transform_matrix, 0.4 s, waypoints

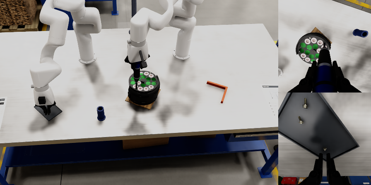R 536 -534 43, 26 0 -97, 0 100 0, 8. L 479 -21 312, 1 -1 -100, 26 -97 1, 34. Camera 1558 -116 1337, -65 7 -75, 8 100 2
right matrix: -0.965 -0.003 0.262 0.536 -0.003 1.000 0.003 -0.534 -0.262 0.002 -0.965 0.043; gripper: 0.008
left matrix: 0.966 0.258 0.006 0.479 0.258 -0.966 -0.012 -0.021 0.003 0.013 -1.000 0.312; gripper: 0.034

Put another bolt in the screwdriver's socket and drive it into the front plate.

right matrix: -0.965 0.001 0.261 0.536 0.002 1.000 0.002 -0.534 -0.261 0.003 -0.965 0.034; gripper: 0.009
left matrix: 0.966 0.258 -0.001 0.478 0.258 -0.966 -0.006 -0.020 -0.003 0.006 -1.000 0.304; gripper: 0.000
